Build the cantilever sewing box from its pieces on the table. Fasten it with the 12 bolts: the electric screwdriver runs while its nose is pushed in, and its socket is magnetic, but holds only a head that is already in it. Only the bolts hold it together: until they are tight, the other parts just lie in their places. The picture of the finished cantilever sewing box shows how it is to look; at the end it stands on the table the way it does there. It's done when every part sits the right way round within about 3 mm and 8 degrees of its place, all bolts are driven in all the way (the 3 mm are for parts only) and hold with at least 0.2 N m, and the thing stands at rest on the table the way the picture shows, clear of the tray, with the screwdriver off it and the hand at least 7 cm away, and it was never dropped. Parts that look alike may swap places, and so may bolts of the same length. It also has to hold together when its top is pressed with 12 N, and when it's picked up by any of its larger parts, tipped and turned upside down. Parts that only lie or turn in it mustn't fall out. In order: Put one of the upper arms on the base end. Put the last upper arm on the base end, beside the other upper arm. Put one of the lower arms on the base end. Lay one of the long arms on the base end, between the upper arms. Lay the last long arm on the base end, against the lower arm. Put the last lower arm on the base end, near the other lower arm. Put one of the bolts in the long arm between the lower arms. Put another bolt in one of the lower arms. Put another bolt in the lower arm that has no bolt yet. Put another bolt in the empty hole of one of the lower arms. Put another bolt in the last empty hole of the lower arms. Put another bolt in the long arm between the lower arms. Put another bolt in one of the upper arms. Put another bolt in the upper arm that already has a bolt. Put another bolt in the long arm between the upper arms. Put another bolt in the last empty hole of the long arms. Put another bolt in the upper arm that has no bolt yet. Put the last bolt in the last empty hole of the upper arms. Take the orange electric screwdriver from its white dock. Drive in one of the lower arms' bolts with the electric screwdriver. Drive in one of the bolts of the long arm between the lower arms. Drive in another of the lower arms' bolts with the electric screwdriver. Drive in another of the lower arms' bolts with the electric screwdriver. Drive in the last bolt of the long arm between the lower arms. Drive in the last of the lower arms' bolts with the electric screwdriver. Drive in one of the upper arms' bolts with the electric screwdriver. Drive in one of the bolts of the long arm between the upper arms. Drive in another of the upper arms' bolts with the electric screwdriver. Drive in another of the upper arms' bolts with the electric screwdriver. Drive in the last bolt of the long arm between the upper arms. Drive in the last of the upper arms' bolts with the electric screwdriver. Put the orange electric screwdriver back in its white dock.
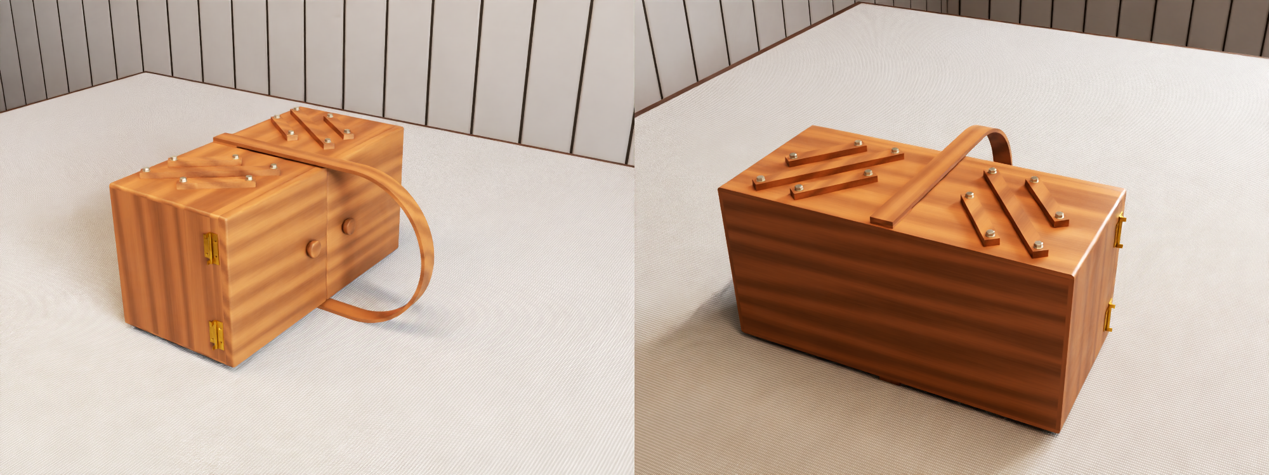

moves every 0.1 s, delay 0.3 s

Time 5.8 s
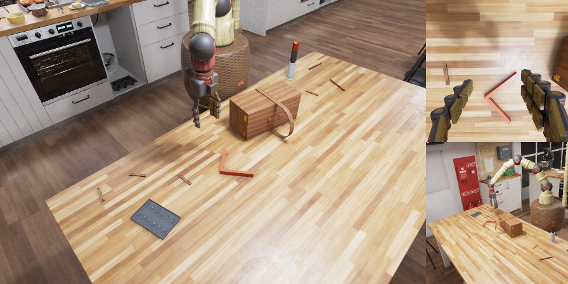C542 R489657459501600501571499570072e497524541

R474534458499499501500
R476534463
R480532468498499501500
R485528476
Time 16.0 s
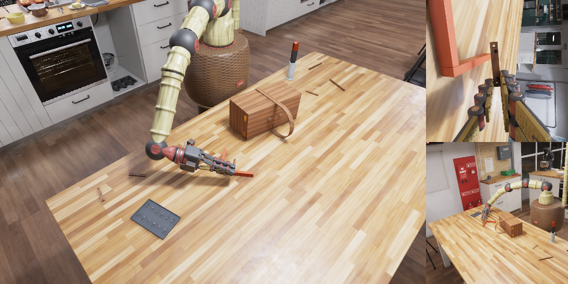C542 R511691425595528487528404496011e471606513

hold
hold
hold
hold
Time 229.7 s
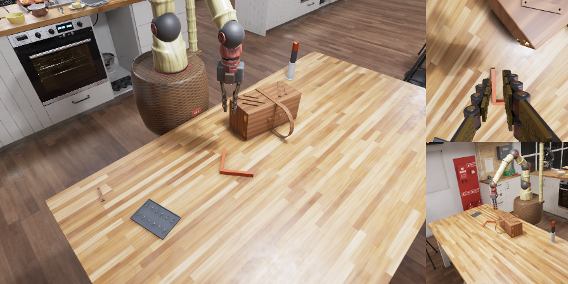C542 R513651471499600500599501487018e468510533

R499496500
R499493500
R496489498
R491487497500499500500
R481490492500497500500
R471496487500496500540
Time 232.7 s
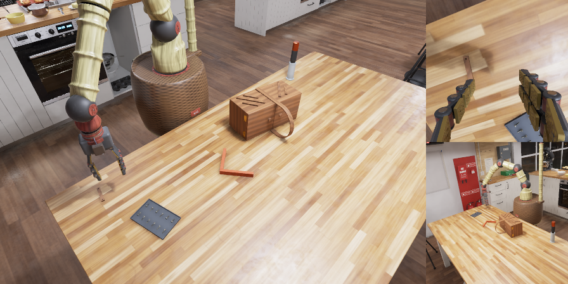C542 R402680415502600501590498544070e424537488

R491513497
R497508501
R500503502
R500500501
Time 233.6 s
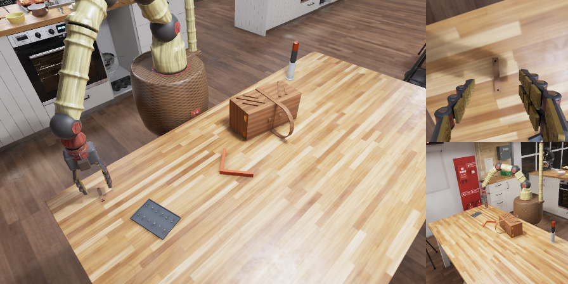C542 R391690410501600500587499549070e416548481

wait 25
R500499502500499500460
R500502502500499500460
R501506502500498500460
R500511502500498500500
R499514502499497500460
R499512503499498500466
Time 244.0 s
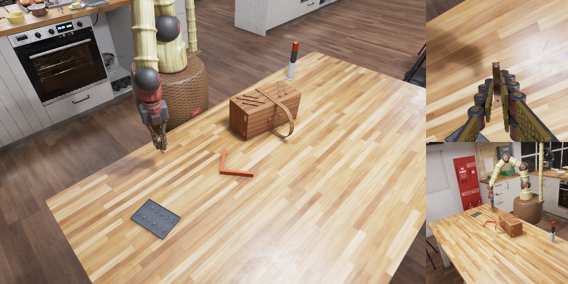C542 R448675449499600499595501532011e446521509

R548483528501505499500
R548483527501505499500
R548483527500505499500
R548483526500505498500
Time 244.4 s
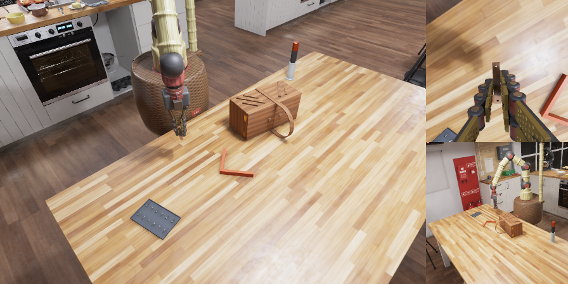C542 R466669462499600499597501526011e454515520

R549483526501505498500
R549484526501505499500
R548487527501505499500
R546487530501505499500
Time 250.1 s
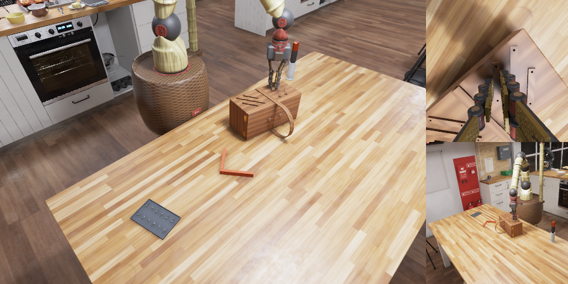C542 R565659529499600500599501487011e495516549

R498501501
R498500500
R499501500
hold
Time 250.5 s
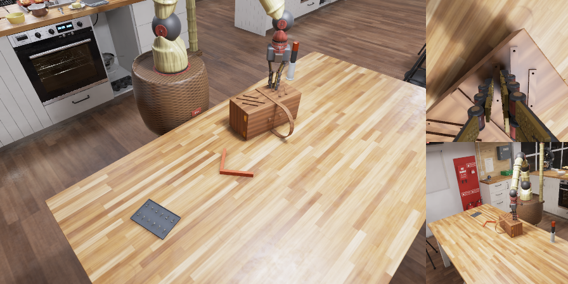C542 R565661529499600500599501487011e496516549

R499501500
hold
R499500501500500499500
hold
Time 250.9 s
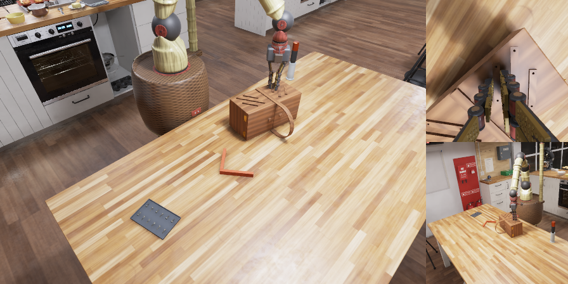C542 R565661529499600499599501487011e496517549

hold
hold
hold
R499500501500500500514
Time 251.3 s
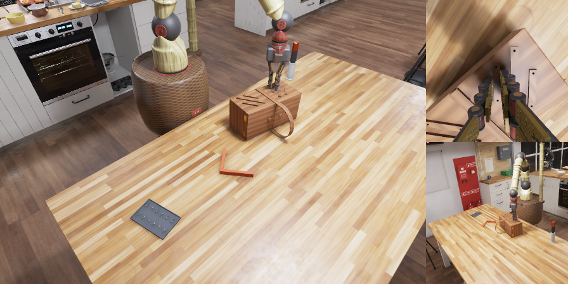C542 R565661529499600499599501487011e496517549

R499500501500500500507
hold
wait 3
R498500500
hold
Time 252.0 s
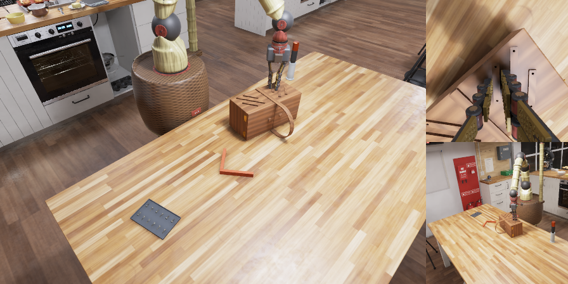C542 R565661529499600499599501487018e496517549

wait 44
R498498500
R498496501
R498491500
R497484498
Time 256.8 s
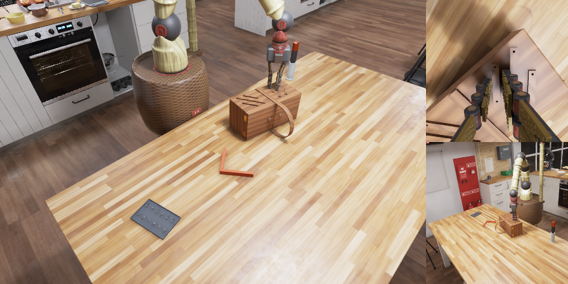C542 R565661529499600499599500487018e496517549

R493480492500501500500
R487481484
R480485475500502500496
R473491466500503500500
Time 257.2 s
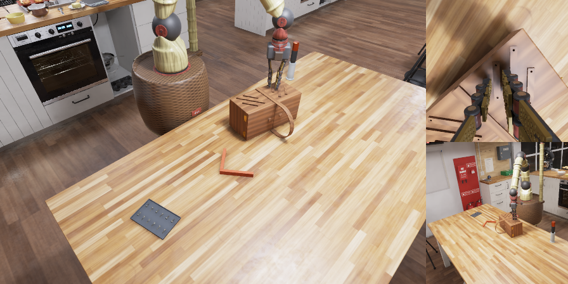C542 R564657528499600499599501486018e492514549

R467496460500504500500
R464499457500504500507
R464498455499504500500
R463498456499503501500
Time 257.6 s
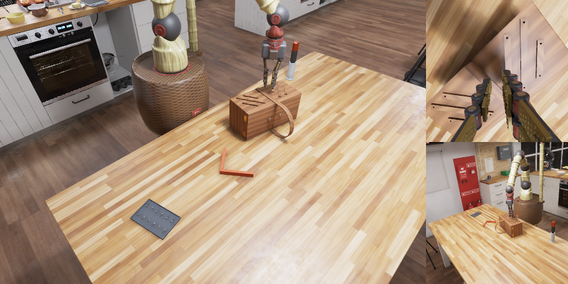C542 R556653518499600500599501484014e487512547

R463498457499503501500
R463499457499504501500
R462502456499504501500
R460505455499504501500
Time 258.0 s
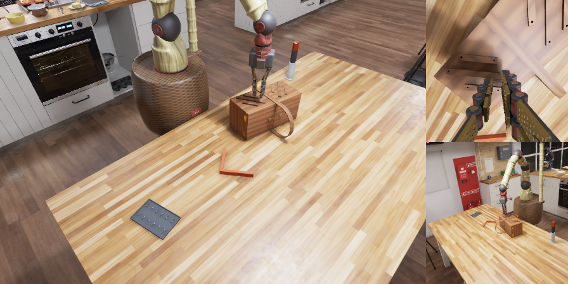C542 R541653498500600500598500478014e479511540

R460508455499503501500
R461509455499504501500
R463509455499504501500
R464509455499504501500
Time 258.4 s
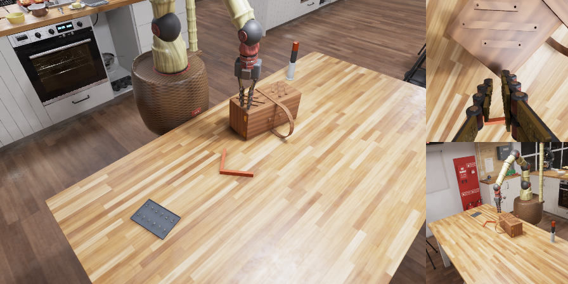C542 R527655482500600501596500473014e476511534

R463508454498503501500
R462508454498503501500
R462508455499503500500
R462509457499504500500
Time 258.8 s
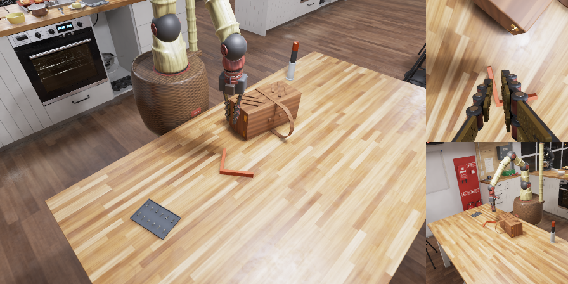C542 R513659464500600501595501468014e473514525

R462509459499504501500
R463508460499504501500
R464508460499503501500
R463510458499503501500
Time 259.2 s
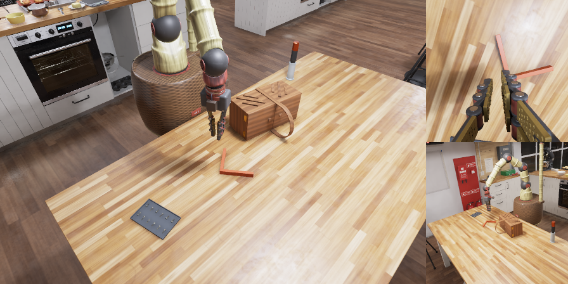C542 R496663444500600501593500462014e468519511

R463511456499504501500
R463512454498504501500
R464511454498504501500
R465510457499503501500
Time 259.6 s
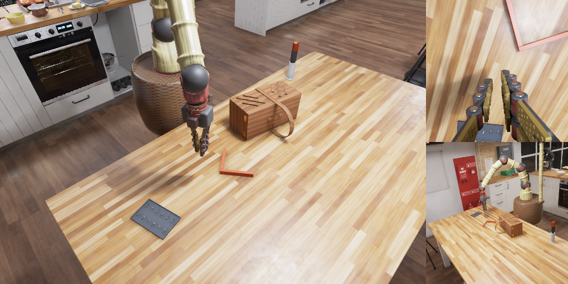C542 R483666429500600501591501459014e464524502

R465509458499504500500
R464510458499504500500
R464509456499504501500
R465509456499503501500
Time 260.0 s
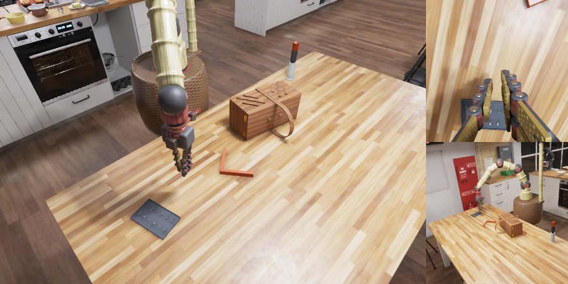C542 R467672408500600501588501453014e456535487

R467509457498503501500
R467509458498503500500
R470509463499503500500
R475509470499503501500
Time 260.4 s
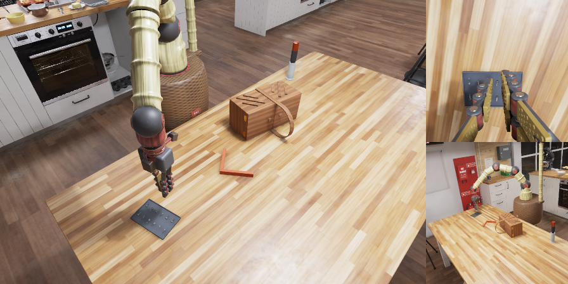C542 R455676392500600501586501449014e451543478

R482508480499502501500
R491505489
R496502496
hold
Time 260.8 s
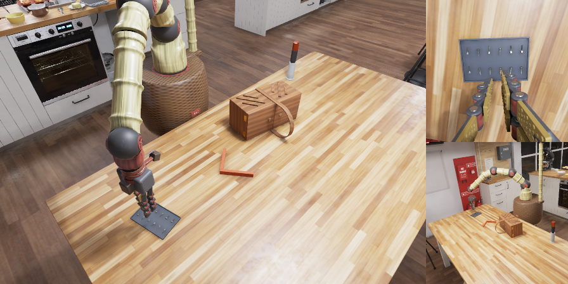C542 R443680378500600501584501446014e445555468

hold
hold
hold
hold
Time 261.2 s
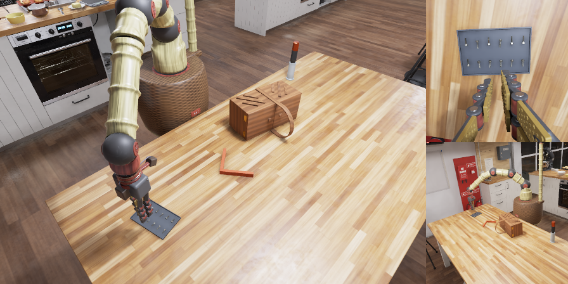C542 R441682376499600500584501446014e443559466

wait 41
R501497503
R501498505
R503502511
R505508517
R508517522500501500500
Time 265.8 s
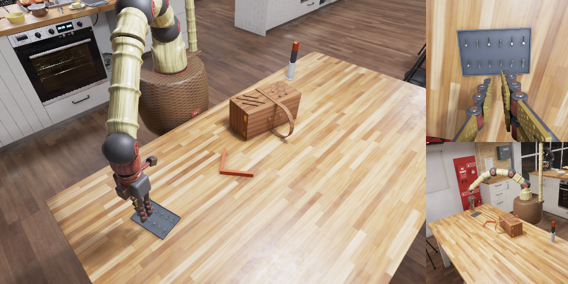C542 R442682376499600500584501446014e444558466

R510523524
R509525522
R506522518
R503515511
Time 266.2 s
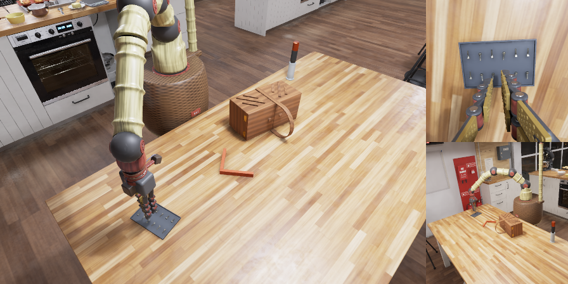C542 R444687382499600500583501445014e445557468

R501508506
hold
hold
hold
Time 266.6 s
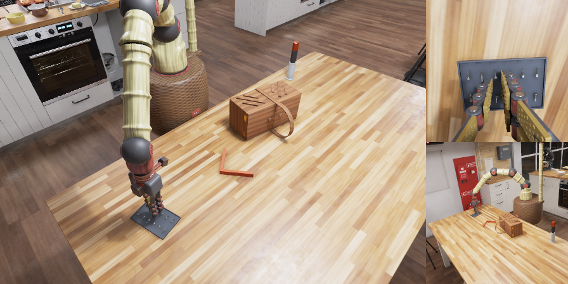C542 R446696388499600500583501445014e446558468

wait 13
R500498502499500500497
hold
R500498502500500500500
R500499501500498500507
R500501501500495500500
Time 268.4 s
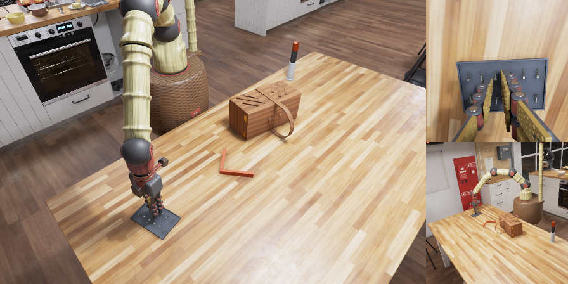C542 R446696388499600500583500445014e446558468

R500502501500493500500
R500502502500493500500
R500502502500495500500
R500501502
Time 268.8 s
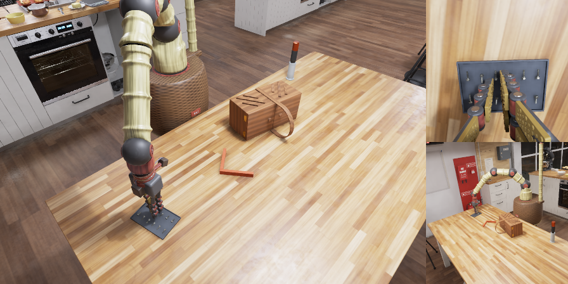C542 R446697388499600500585500447011e446559468

R499501501
R499500501
R500501502
hold
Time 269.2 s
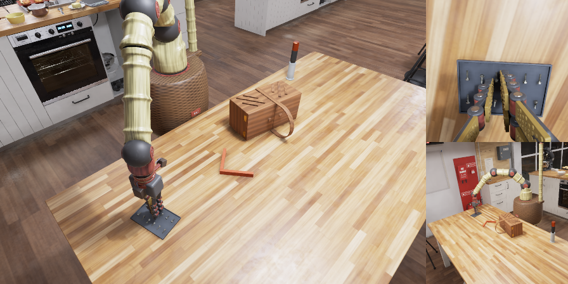C542 R446698389499600500589500454011e446560468

R501500502
R501500501
R500498501500500500489
hold
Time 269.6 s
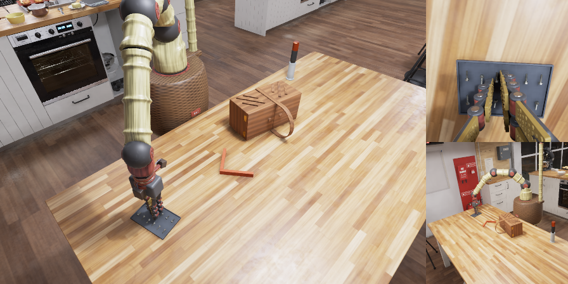C542 R446699388499600500589500453011e446560467

hold
hold
hold
hold
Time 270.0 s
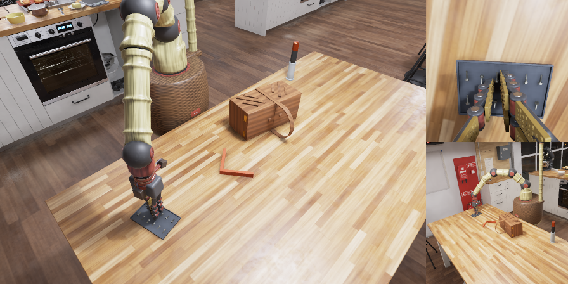C542 R446699388499600500589501453011e446560467

hold
hold
hold
hold
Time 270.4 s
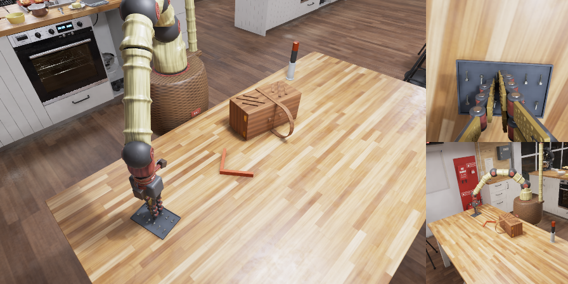C542 R446699388499600500589501453007e446560467

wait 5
R500496502
R500493502
R501489503
R504485505
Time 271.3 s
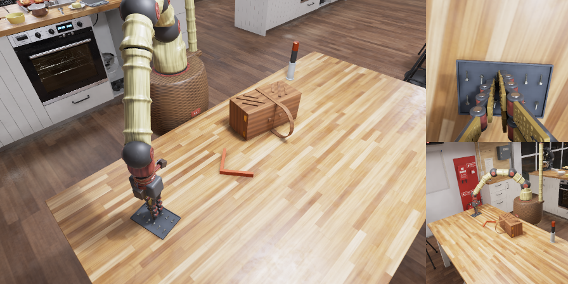C542 R446699388499600500589501453006e446560467

R510483512500498500500
R517482520500497500500
R526486530500496500500
R535489536500495500500
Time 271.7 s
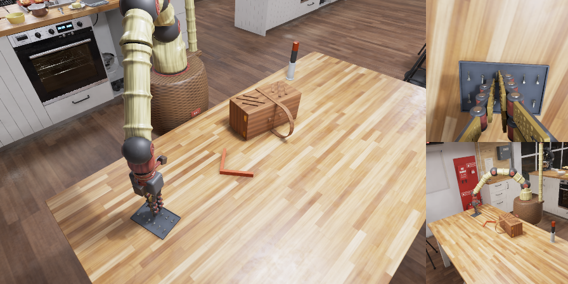C542 R447695390499600500589500454006e446558469

R539494542501494500500
R538495544501494500500
R537496545501494499500
R537496543501494499500
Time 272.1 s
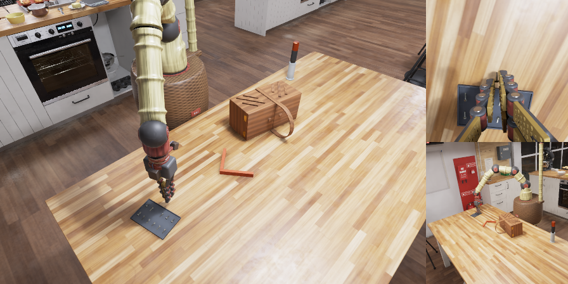C542 R458690402499600499591500459006e452548476

R538497543501494500500
R540498544501494500500
R541497545500494499500
R541494544500494499500
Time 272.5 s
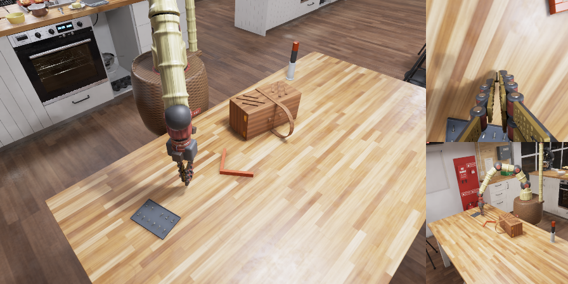C542 R475689421499600499595501468006e462539486

R541493542500494499500
R541493542501494499500
R537496541501494500500
R531500536501495500500
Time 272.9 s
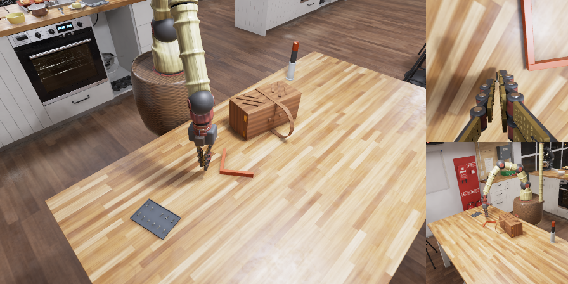C542 R490688437499600499597501475006e469535494

R523504528501496499500
R516508518501497499500
R509509510
R504509504
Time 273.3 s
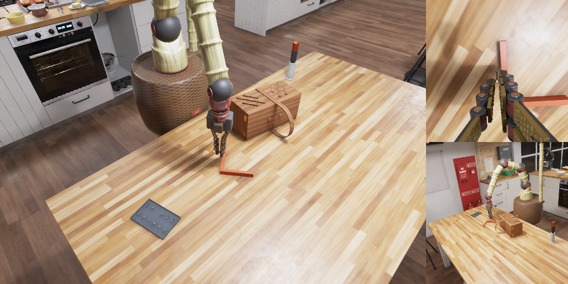C542 R504688452498600499599501483006e477531502

R501505500
hold
R499499500
hold
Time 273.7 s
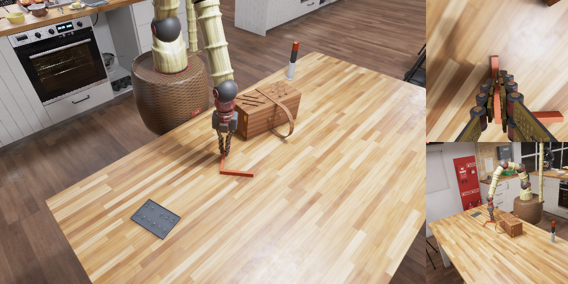C542 R508692456499600500599501485006e481534502

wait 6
R500500500
R500501499
R500502498
R500501499
